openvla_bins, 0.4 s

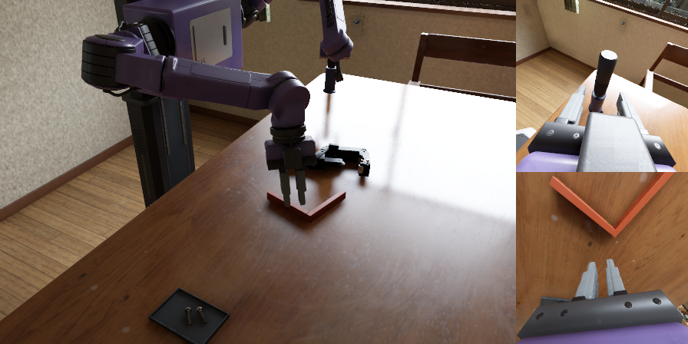R 74 54 886, 11 95 31, 99 -12 2, 19. L 257 -401 1483, 12 -14 98, 99 5 -11, 59. Camera 600, -1 -85 -53

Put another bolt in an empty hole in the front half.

76 159 83 105 116 122 52 128 128 128 128 128 128 161
